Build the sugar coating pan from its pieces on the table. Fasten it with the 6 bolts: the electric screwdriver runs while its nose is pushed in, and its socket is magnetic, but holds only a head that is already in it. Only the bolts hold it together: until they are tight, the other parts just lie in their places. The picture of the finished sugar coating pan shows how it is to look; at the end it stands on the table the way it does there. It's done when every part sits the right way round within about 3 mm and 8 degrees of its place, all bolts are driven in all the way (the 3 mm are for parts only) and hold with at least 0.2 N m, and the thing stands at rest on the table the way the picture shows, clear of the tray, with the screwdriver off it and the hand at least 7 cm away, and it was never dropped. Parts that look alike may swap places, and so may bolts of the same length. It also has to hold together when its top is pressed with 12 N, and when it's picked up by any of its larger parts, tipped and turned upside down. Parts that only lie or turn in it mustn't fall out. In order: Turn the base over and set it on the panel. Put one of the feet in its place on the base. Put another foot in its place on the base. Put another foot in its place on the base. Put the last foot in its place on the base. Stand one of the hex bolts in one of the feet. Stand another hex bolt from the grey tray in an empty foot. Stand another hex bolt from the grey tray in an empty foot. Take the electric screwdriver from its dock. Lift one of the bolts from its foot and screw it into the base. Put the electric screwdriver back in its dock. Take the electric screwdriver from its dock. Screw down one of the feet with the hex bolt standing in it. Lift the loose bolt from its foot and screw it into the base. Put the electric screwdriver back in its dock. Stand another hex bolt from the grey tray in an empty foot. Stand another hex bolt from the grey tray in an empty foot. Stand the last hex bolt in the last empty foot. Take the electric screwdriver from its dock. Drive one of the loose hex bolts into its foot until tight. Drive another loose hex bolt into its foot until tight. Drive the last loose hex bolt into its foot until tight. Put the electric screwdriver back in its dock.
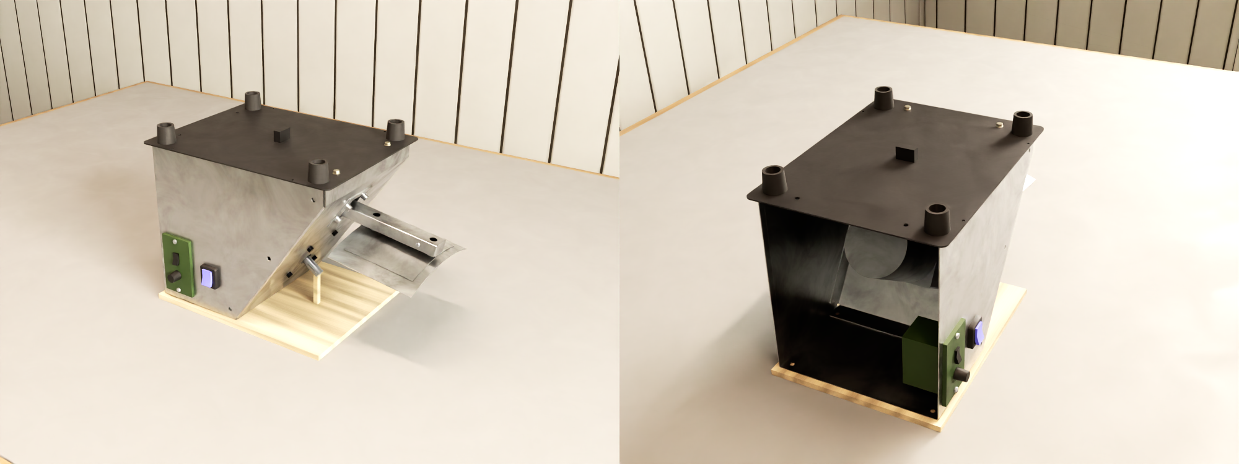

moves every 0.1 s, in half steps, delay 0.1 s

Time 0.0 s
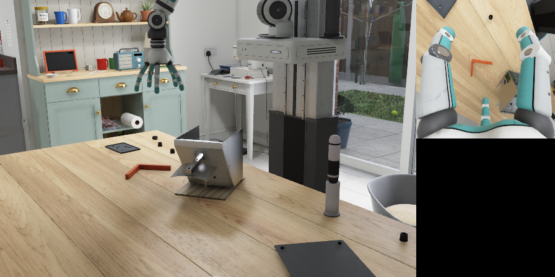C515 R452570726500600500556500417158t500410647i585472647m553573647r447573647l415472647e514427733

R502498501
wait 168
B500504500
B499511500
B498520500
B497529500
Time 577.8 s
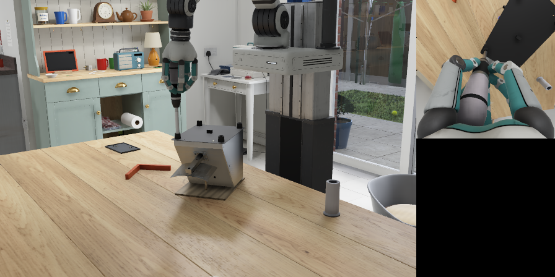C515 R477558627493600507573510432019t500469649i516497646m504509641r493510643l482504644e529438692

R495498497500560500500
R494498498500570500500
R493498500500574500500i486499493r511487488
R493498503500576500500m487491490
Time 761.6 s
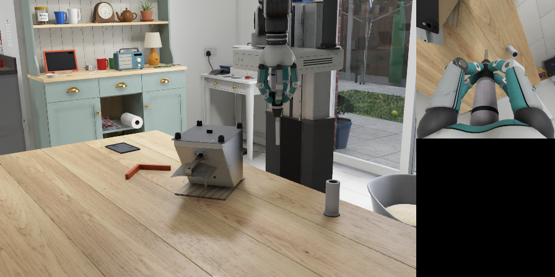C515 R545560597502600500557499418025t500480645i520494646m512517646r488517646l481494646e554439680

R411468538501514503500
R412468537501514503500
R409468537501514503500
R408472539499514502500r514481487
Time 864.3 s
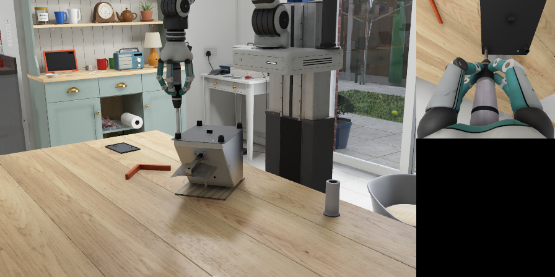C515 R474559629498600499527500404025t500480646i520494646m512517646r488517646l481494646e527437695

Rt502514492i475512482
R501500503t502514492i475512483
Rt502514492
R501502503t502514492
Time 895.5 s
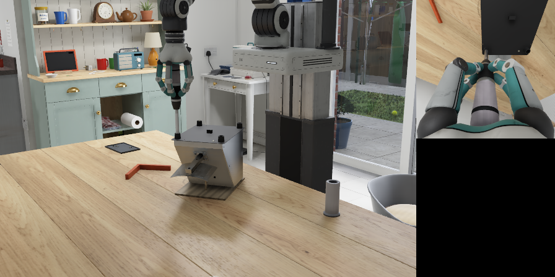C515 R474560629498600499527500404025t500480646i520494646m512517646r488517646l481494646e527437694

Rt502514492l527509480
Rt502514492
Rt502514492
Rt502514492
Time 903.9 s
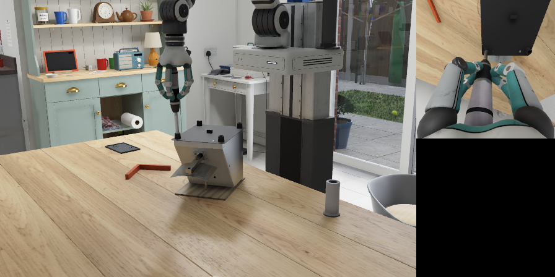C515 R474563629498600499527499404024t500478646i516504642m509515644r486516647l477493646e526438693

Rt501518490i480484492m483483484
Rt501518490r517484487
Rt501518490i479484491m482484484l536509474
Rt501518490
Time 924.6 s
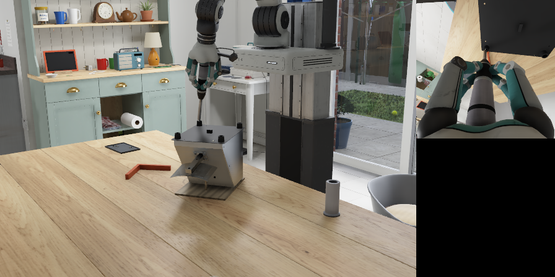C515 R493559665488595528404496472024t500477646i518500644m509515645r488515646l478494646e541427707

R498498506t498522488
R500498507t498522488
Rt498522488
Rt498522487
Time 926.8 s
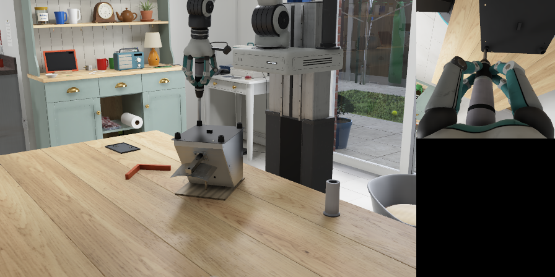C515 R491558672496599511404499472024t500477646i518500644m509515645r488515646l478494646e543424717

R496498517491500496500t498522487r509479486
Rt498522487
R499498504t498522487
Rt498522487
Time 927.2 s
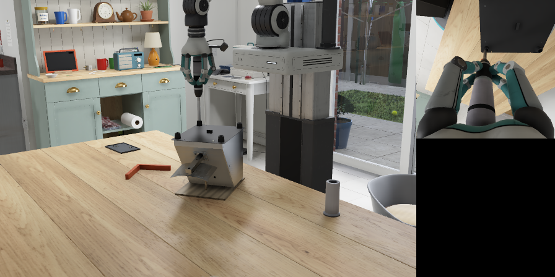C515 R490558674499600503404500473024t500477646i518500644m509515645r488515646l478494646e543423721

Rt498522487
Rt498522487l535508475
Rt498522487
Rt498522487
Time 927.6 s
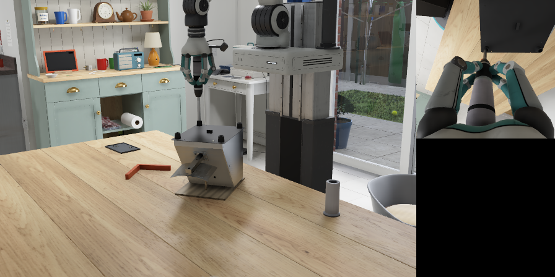C515 R489558674499600503404500473024t500477646i518500644m509515645r488515646l478494646e543423721

Rt498522487
Rt498522487
R501498503500492500500t498522487
R502498501500470500500t498522487
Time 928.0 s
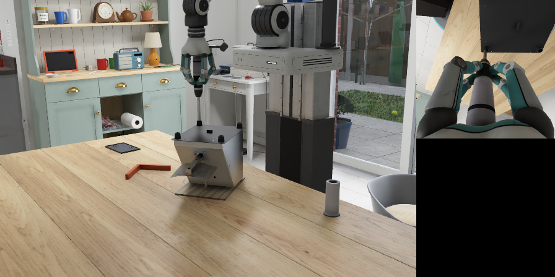C515 R489558674499600503404500472024t500477646i518500644m509515645r488515646l478494646e543423721

R502500501500450500500t498522487
R503500502500442500500t498522487
R502500504500444500500t498522487
R502500504500450500500t498522487
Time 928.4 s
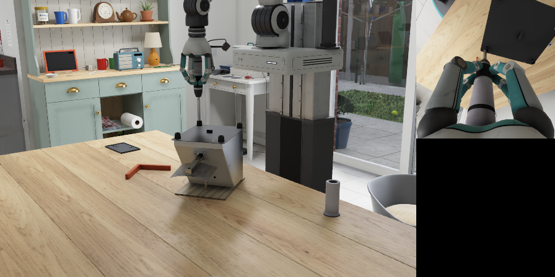C515 R490558674498600503420500440024t500477646i518500644m509515645r488515646l478494646e544423721

R501500503500470500500t498522487
R501500503500506500500t498522487
R501500503500538500500t498522487
R499500504500560500500t498522487
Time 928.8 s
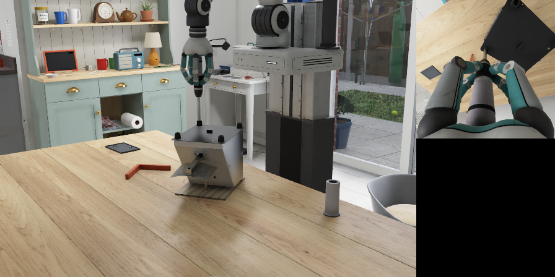C515 R490558674498600503429500429024t500477646i518499644m509515645r488515646l478494646e544423721

R498500503500572500500t498522487
R498498503500574500500t498522487
R497498505500574500500t498522487
R498498506500574500500t498522487
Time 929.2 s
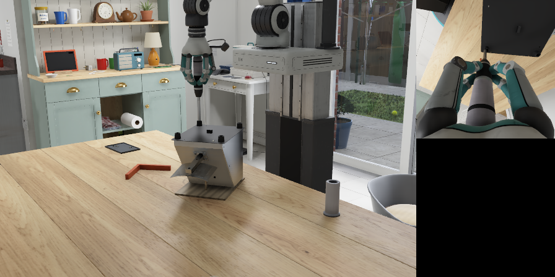C515 R490558674499600504404500471024t500477646i518499644m509515645r488515646l478494646e543423721

R499498504500570500500t498522487
R499500504500560500500t498522487m491493494
R499500504500536500500t498522487
R501500503500498500500t498522487l535507475
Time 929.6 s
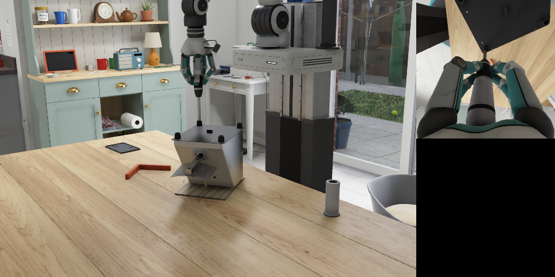C515 R489558674501600504402500522024t500477646i518499644m509515645r488515646l478494646e543423720

R502500501500468500500t498522487
R502500501500450500500t498522487
R501498503498442499500t498522487
R501498503498442499500t498522487
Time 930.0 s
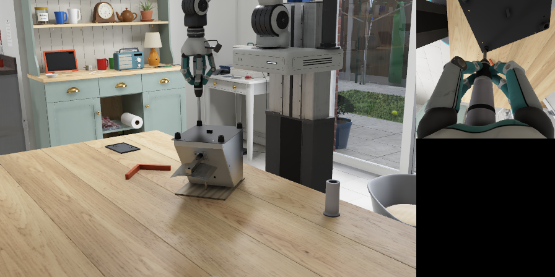C515 R489558674500600504400500506024t500477646i518499644m509515645r488515646l478494646e543423720

R502500501500452500500t498522487r508479487
R502500501500474500500t498522487
Rt498522487
R499498504500500500500t498522487
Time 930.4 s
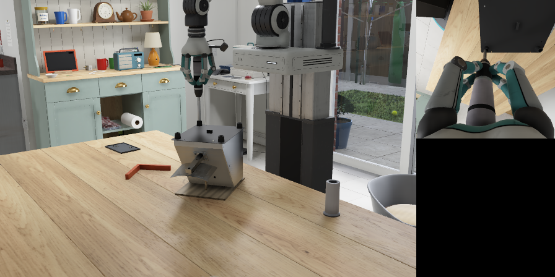C515 R490558674499600503404500472024t500477646i518499644m509515645r487515646l478494646e543423720

Rt498522487
Rt498522487
Rt498522487i480488491
Rt498522487
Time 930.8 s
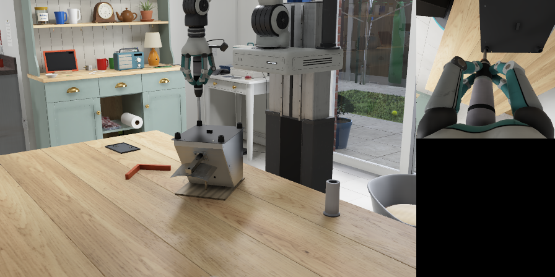C515 R490558674499600503404500473024t500477646i518499644m509515645r487515646l478494646e543423721

Rt498522487r508480487
R501500503500498500500t498522487
R502500501500482500500t498522487
R502498501500460500500t498522487
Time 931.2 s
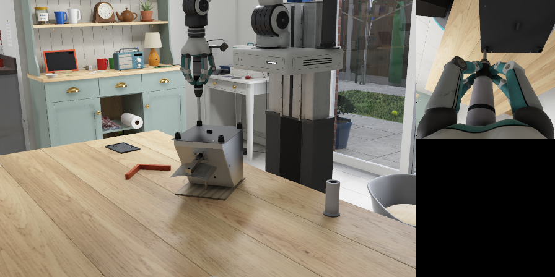C515 R490558674499600503404500471024t500477646i518499644m509515645r487515646l478494646e543423721

R503500502500446500500t498522487
R503500502500440500500t498522487
R503500502500446500500t498522487
R502500501500456500500t498522487
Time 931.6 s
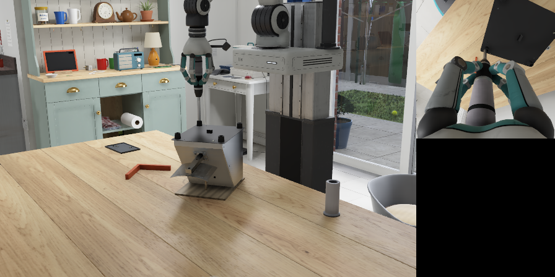C515 R490558674498600503420500440024t500477646i518499644m509515645r487515646l478494646e544423721

R501500503500486500500t498522487
R499500504500524500500t498522487
R498500503500552500500t498522487
R498500503500568500500t498522487
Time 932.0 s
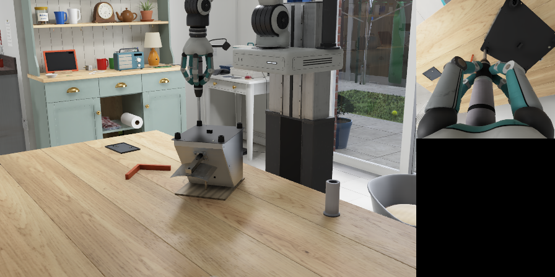C515 R490558674498600503427500432024t500477646i518499644m509515645r487515646l478494646e544423721

R498500506500574500500t498522487
R498500506500574500500t498522487
R498500506500574500500t498522487
R497500505500574500500t498522487
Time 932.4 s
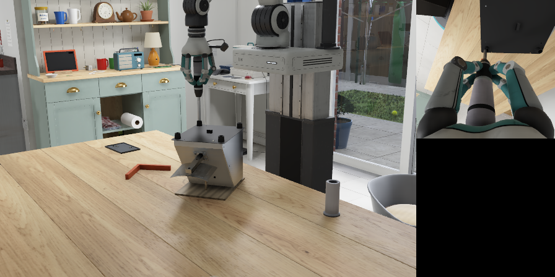C515 R490558674499600504402500478024t500477646i518499644m509515645r487515646l478494646e543423720

R498500503500566500500t498522487
R499500504500552500500t498522487
R501500503500518500500t498522487
R502500501500480500500t498522487
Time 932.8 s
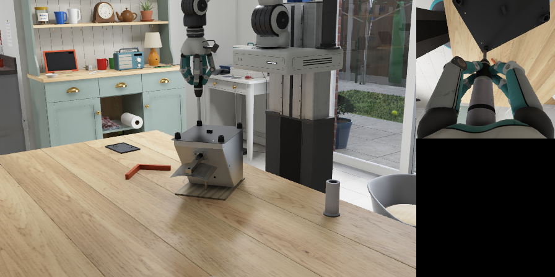C515 R489558675501600504404500528024t500477646i518499644m509515645r487515646l478494646e543423720

R502500501500456500500t498522487r508480488
R502500501500444500500t498522487
R501500503500440500500t498522487m492493495
R501500503500442500500t498522487
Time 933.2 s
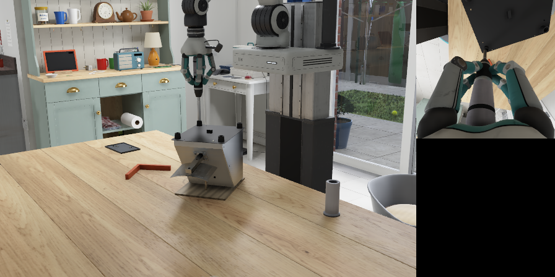C515 R489558674500600504400500495024t500477646i518499644m509515645r487515646l478494646e543423720

R501500503500462500500t498522487
R501500503500484500500t498522487
Rt498522487
Rt498522487
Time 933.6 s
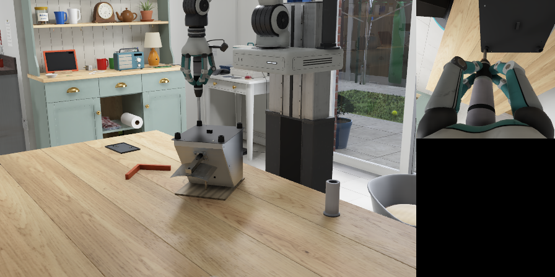C515 R490558674499600504404500473024t500477646i518499644m509515645r487515646l478494646e543423720

Rt498522487
Rt498522487
Rt498522487
Rt498522487
Rt498522487
Rt498522487r508481488
Rt498522487
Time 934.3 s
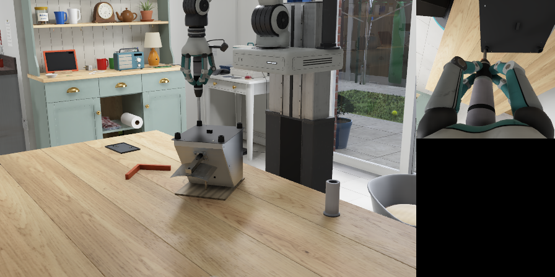C515 R490558674499600504404500473024t500477646i518499644m509515645r487515646l478494646e543423720

R499488504t498522487
R498474503t498522487
R495472504t498523487
R488484507t498523487
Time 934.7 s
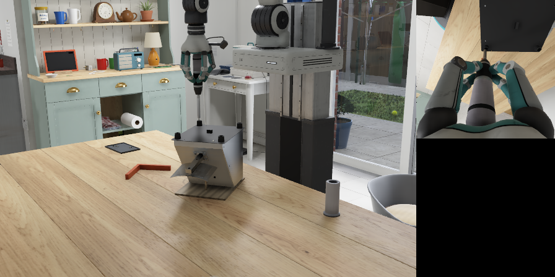C515 R489555674499600504404500473024t500477646i518499644m509515645r487515646l478494646e545423722

R487496505t498522487
R489498505t498522487
Rt498522487
R499496504t498523487
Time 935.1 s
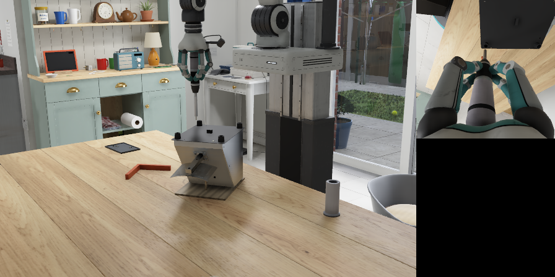C515 R487555675499600504404500473024t500477646i518499644m509515645r487515646l478494646e544423722

Rt498523487
Rt498523487
Rt498522487m492492494
Rt498522486
Rt498523486
Rt498523487
Rt498523487
Rt498523487
Rt498523487
Rt498523486
Rt498523486
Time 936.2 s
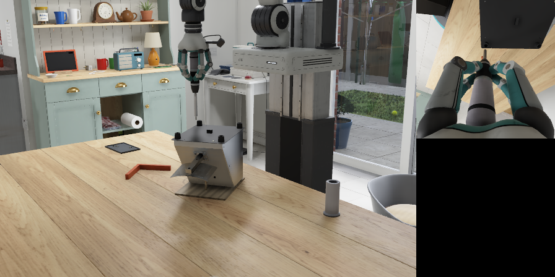C515 R487555675499600504404500473024t500477646i518499644m509515645r487515646l478494646e544423722

Rt498523486
Rt498523486
Rt498523486
Rt498523487
Rt498523487
Rt498523487
Rt498523487
Rt498523487
Rt498523487
Rt498523486
Rt498523486i479489490
Rt498523486
Rt498523487
Rt498523487r508482489
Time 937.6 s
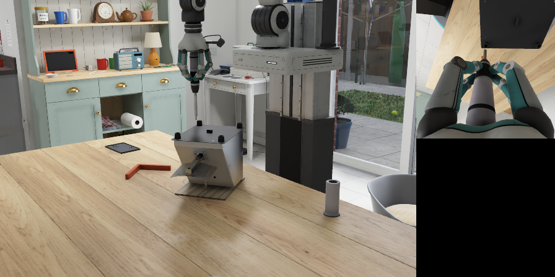C515 R487555675499600504404500473024t500477646i518499644m509515645r488515646l478494646e544423722

Rt498523487
Rt498523486
Rt498523486l536507475
Rt498523486
Rt498523487
Rt498523487
Rt498523487
Rt498523486
Rt498523486
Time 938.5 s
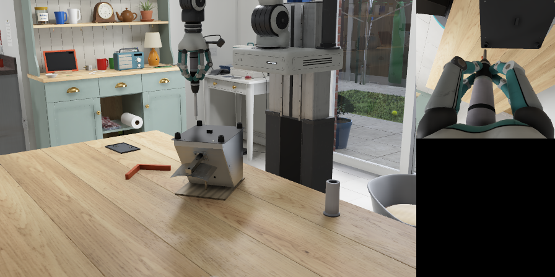C515 R487555675499600504404500473024t500477646i518499644m509515645r488515646l478494646e544423722

Rt498523486
Rt498523486
Rt498523486
Rt498523487
Rt498523487
Rt498523487
Rt498523487
Rt498523487
Rt498523487
Rt498523487
R498492499t498523487
R496476488498496499500t498523487
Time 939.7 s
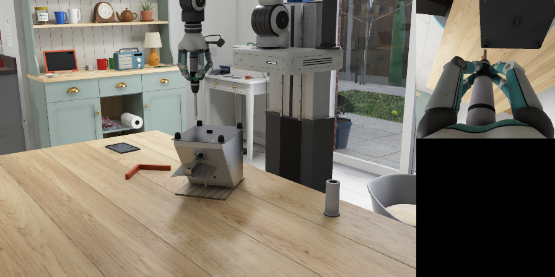C515 R487554675499600504404500473024t500477646i518499644m509515645r488515646l478494646e544423722

R495464472498486499500t498523487
R490474447498462499500t498523487
R488490429499442497500t498523487
R485496422499432497500t498523487
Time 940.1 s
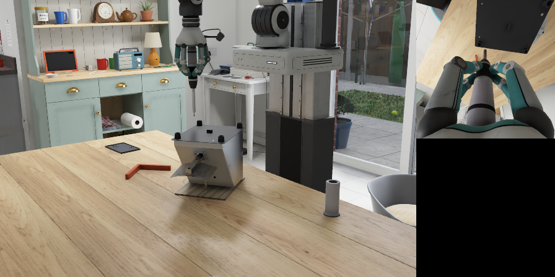C515 R485550666499600503411501454024t500477646i518499644m509515645r488515646l478494646e544423721

R486496425498430499500t498523487
R490494433498428499500t498523487
R492494437498428499500t498523487
R492496437496428499500t498523487
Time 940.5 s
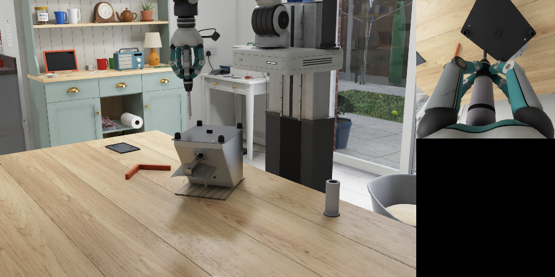C515 R482549650500600503447502415024t500477646i518499644m509515645r488515646l478494646e538426711

R492498434496428499500t498523487
R490498430498428499500t498523487
R489500424500430500500t498523487
R487508423497438501500t498523487
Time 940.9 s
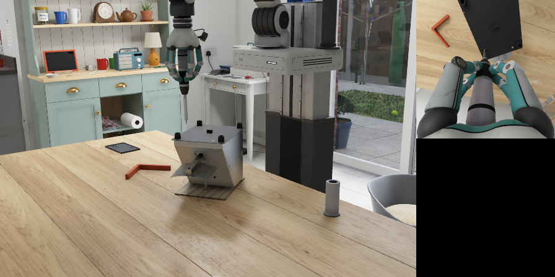C515 R480550634500600501498501400024t500477646i518499644m509515645r488515646l478494646e534431703

R491518431497452501500t498523487
R497528459497474501500t498523487
R500530486t498523487
R500520500t498523487
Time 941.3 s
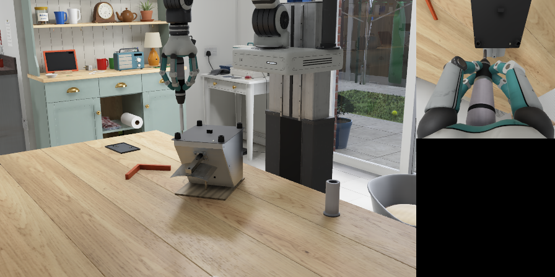C515 R478555621500600500527501404024t500477646i518499644m509515645r488515646l478494646e529437692

R501508503500500500500t498523487
Rt498523487
Rt498523487
R499496504t498523487r508483489
Rt498523487m492492495
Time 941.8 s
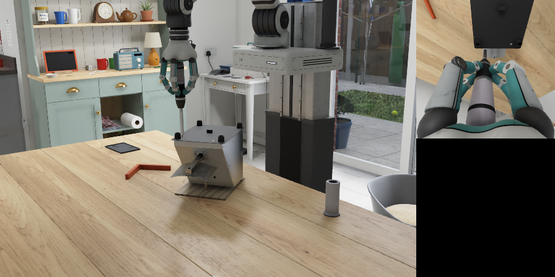C515 R478558621500600500527501404024t500477646i518499644m509515645r488515646l478494646e528439691

Rt498523487
Rt498523486
Rt498523486
Rt498523486m492492494
Rt498523486
Rt498523487
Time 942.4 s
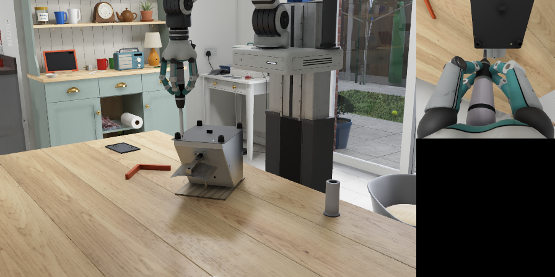C515 R478558621500600500527500404024t500477646i518499645m509515645r488515646l478494646e528439691

Rt498523487
Rt498523486
Rt498523486
Rt498523486
Rt498523486
Rt498523487
Rt498523487l536506475
Rt498523487
Rt498523487
Rt498523487
Rt498523487
Rt498523487
Rt498523487
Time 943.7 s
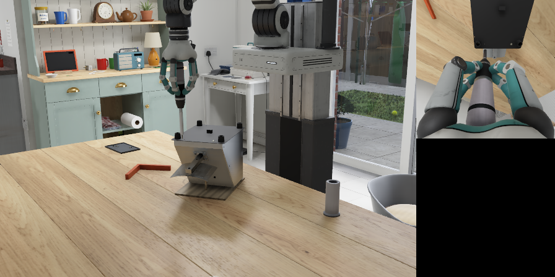C515 R478558621500600500527500404024t500477646i518499645m509515645r488515646l478494646e528439691

Rt498523487
Rt498523487
Rt498523487
Rt498523487r508483490
Rt498523487
Rt498523487
Rt498523487
Rt498523487
Rt498523487
Rt498523487
Rt498523487
Rt498523487
Rt498523486
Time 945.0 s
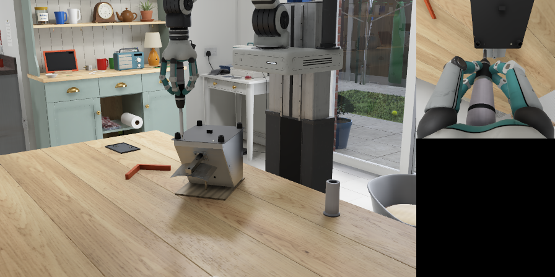C515 R478558621500600500527500404024t500476646i518499645m509515645r488515646l478494646e528439691

Rt498523486
Rt498523487
Rt498523487
Rt498523487
Rt498523486
Rt498523486
R503496507499500502500t498523487
R506500516t498523487
R509502523t498523487
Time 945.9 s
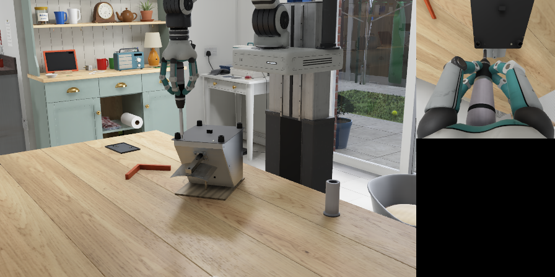C515 R478558621499600500527500404024t500476646i518499645m509515645r488515646l478494646e528438691

R508502524t498523487
R506502519499500502500t498523487
R504500512t498523487
Rt498523487
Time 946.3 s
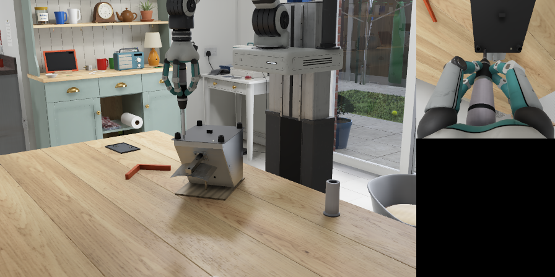C515 R480559625499600500527500404024t500476646i518499645m509515645r488515646l478494646e529437693

Rt498523487
Rt498523487
Rt498523487
Rt498523487
Rt498523487r508484490
Rt498523487
Rt498523487
Rt498523487
R502496504t498523487
R502498504t498523487
Rt498523487
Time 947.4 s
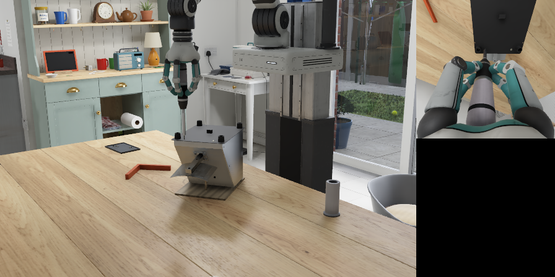C515 R480559626498600500527500404024t500476646i518499645m509515645r488515646l478494646e529437694

R501500503t498523486
R501500503t498523486
R501500503t498523486
R502500504t498523487
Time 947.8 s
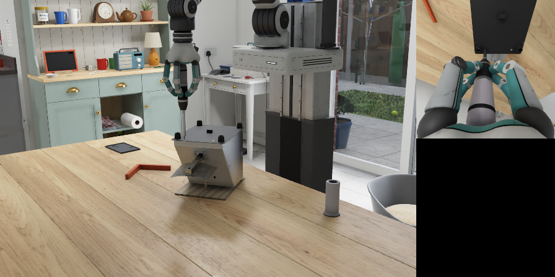C515 R480560626498600500527500404024t500476646i518499645m509515645r488515646l478494646e529437693

Rt498523487
Rt498523486i478490489
Rt498523486
Rt498523486
Rt498523486
Rt498523487
Rt498523487
Rt498523486
Rt498523486
Rt498523486
R501498503t498523486
Rt498523486
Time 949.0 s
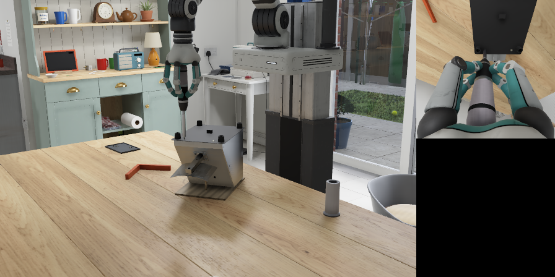C515 R480561626498600500527500404024t500476646i518499645m509515645r488515646l478494646e529437693

R501498503t498523486
R501498503t498523486
Rt498523486l536505475
Rt498523486
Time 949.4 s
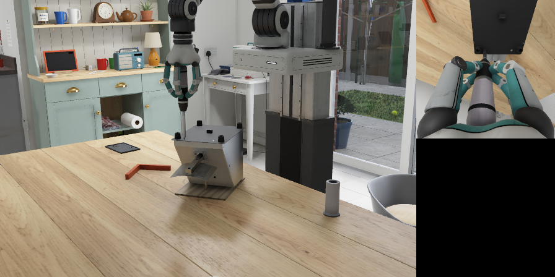C515 R480561626498600500527500404024t500476646i518499645m509515645r488515646l478494646e529437693

Rt498523486
Rt498523486
Rt498523486
Rt498523486
Rt498523486
Rt498523486
Rt498523486
Rt498523486
Rt498523486
Rt498523486
Rt498523486
Rt498523486
Rt498523486m492491494
Rt498523486
Rt498523486
Rt498523486
Rt498523486
Rt498523486
Rt498523487
Rt498523487
R499496504t498523486
Rt498523486
R499498504t498523486
Rt498523487
